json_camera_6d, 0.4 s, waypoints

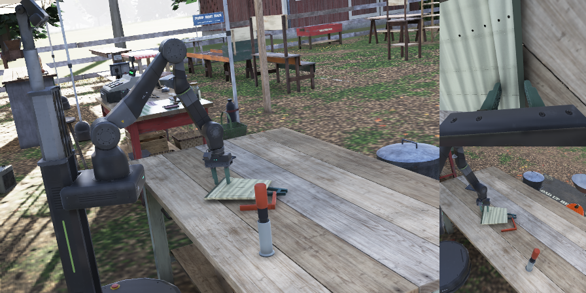R 11 149 2083, 18 95 25, -92 7 39, 44. Base. Camera 740, -11 -96 -27
{"arm": {"position": [0.011, 0.149, 2.083], "rotation": [-0.351, 0.296, -0.888, -0.919, 0.072, 0.388], "gripper": 0.044}, "base": [0.000, 0.000, 0.000]}

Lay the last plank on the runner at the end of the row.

{"arm": {"position": [0.012, 0.150, 2.083], "rotation": [-0.351, 0.302, -0.887, -0.918, 0.077, 0.389], "gripper": 0.059}, "base": [0.000, 0.000, 0.000]}
